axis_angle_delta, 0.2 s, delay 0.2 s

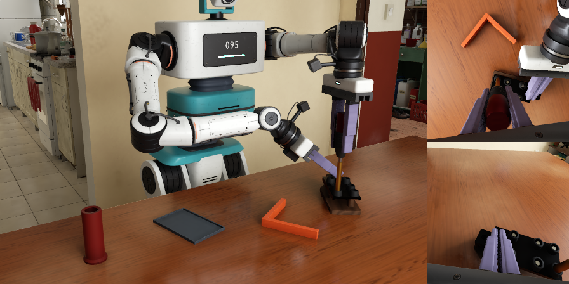R 482 107 62, 36 70 -62, 89 -45 1, 3. L 558 20 175, 0 0 -100, -97 26 0, 32. Base. Camera 1189 -802 480, -78 55 -29, 58 82 0

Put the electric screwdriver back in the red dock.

right position: -0.1 -0.2 -1.0; rotation: -0.80 0.60 -0.08 1.5; gripper: 0.7
left position: 0.3 1.8 5.3; rotation: -0.38 0.87 -0.32 0.2; gripper: 2.2
base: 0.0 0.0 0.0
